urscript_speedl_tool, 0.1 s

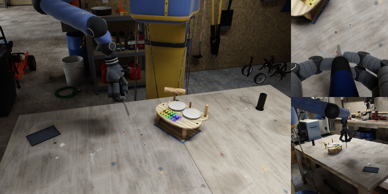R -115 586 1005, 21 97 -13, -33 -5 -94, 10, tips 0 -18 157, 15 15 159, -15 13 159. Base. Camera 793, 0 50 87, 100 0 0

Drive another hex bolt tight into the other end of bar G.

speedl(in_tool([0.212, -0.060, 0.001, 0.15, -0.31, -0.75]), a=5)
rq_move(254)
set_thumb([0.000, 0.000, 0.000])
set_index([0.000, 0.000, 0.000])
set_middle([0.000, 0.000, 0.000])
set_base([0.000, 0.000, 0.00])
